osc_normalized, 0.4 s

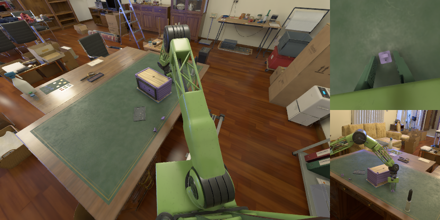R 1025 16 6, 5 -41 -91, -99 -11 -1, 42. Base. Head -5 50. Camera 17 188 737, 64 -6 -77, -9 -100 0

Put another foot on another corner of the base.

[-0.001, -0.002, 0.113, 0.029, 0.013, 0.000, 0.32, 0.000, 0.000, 0.000, 0.000, 0.000]
